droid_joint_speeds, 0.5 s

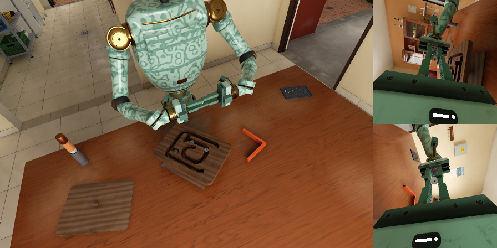R joints 24 22 -27 103 128 -71 38, 429 -8 215, 0 100 0, 0 0 100, 17. L joints 29 32 -37 103 136 -61 30, 424 16 214, 0 -100 0, 0 0 -100, 22. Torso joints 316. Base. Camera 1044 -242 840, -64 16 -75, 37 92 -11

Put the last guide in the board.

[0.00, 0.00, 0.00, 0.00, 0.00, 0.00, 0.00, 0.88, -0.07, 0.14, 0.11, 0.02, 0.18, -0.12, -0.04, 0.80, 0.000, 0.000, 0.000, 0.000]
